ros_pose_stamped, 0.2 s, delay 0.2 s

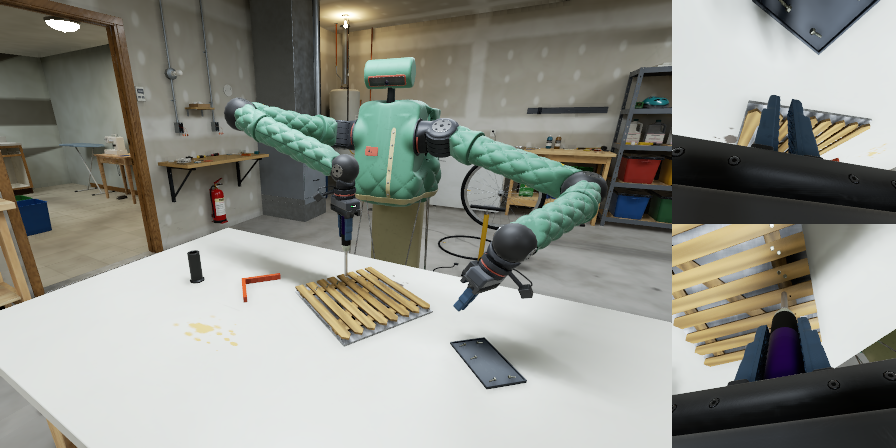R 666 92 188, -1 1 -100, -56 -83 0, 29. L 747 467 88, 0 -44 -90, 91 -37 19, 10. Base. Camera 1536 540 539, -83 -46 -31, -48 88 0
right_pose: {position: {x: 0.6662, y: 0.0916, z: 0.1883}, orientation: {x: -0.956, y: 0.293, z: 0.007, w: 0.004}}
right_gripper: {position: 0.0293}
left_pose: {position: {x: 0.7467, y: 0.4665, z: 0.0880}, orientation: {x: 0.819, y: 0.527, z: -0.123, w: 0.192}}
left_gripper: {position: 0.0103}
base: {forward: 0.0000, left: 0.0000, turn_left: 0.000}

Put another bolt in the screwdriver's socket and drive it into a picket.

right_pose: {position: {x: 0.6673, y: 0.0911, z: 0.1898}, orientation: {x: -0.956, y: 0.293, z: 0.007, w: 0.004}}
right_gripper: {position: 0.0194}
left_pose: {position: {x: 0.7976, y: 0.4903, z: 0.0694}, orientation: {x: 0.617, y: 0.781, z: -0.073, w: 0.064}}
